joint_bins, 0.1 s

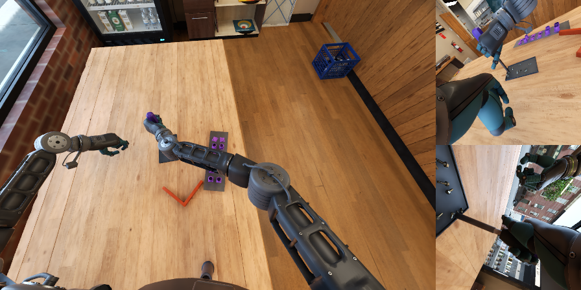R joints 62 -18 -95 53 -20 -32 15, 590 322 135, 96 7 -29, -7 100 1, 0, tips 65 96 79, 21 29 72, 5 27 64, -11 31 65. L joints -25 62 19 101 93 -62 -52, 422 479 72, 0 0 -100, -71 71 0, 3, tips 18 -34 107, 18 -60 108, 6 -43 74, -10 -40 66. Torso joints 325. Base. Head 7 66. Camera 220 7 706, 41 5 -91, 12 -99 0

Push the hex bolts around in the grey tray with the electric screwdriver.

125 128 131 127 127 129 124 0 128 128 128 128 128 128 128 128 128 128 128 128 128 128 128 128 128 128 128 7 128 128 128 128 128 128 128 128 128 128 128 128 128 128 128 128 128 128
